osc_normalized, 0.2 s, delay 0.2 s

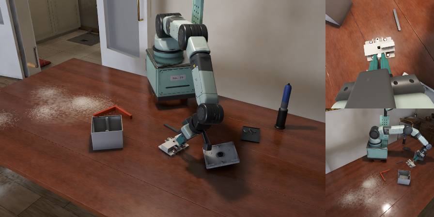R 78 480 66, 26 -54 -80, -89 -46 2, 11. Camera 419 1519 820, -21 -85 -49, -97 24 1

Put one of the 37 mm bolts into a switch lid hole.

[0.007, -0.006, -0.003, 0.000, 0.000, 0.000, 1.00]
